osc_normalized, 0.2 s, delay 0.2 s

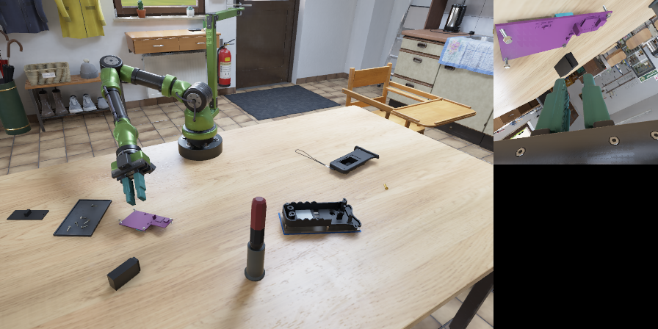R 8 -432 82, 54 -72 -43, 83 39 39, 20. Camera 453 -982 584, -22 83 -52, 96 28 3

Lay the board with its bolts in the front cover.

[0.016, 0.010, 0.011, -0.147, 0.150, 0.161, 0.57]
